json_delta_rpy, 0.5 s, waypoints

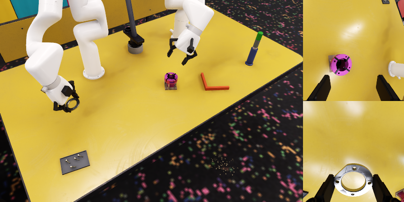R 323 -553 871, 0 28 -96, -57 79 23, 71. L 403 5 935, -1 -61 -79, -54 -67 51, 84. Camera 1148 -681 1674, -56 40 -73, 57 82 1

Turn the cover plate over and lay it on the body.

{"right": {"position": {"x": 19.2, "y": 115.0, "z": 31.5}, "rotation": {"roll": 16.2, "pitch": -6.5, "yaw": 10.9}, "grip": 0.69}, "left": {"position": {"x": 0.8, "y": 5.2, "z": 45.1}, "rotation": {"roll": -28.9, "pitch": 36.6, "yaw": 14.4}}}
